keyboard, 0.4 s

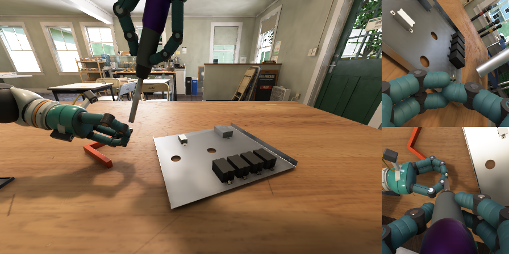R -80 -24 276, -36 93 -3, 93 36 6, 20, tips 0 -18 145, 12 18 146, -12 19 147. L -135 144 274, 94 34 9, 32 -74 -59, 0, tips 0 5 129, 12 -4 130, -12 -3 130. Base. Head 0 24. Camera 232, 0 41 91, 100 0 0

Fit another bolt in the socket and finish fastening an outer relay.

R> a3 f8 w7 x15
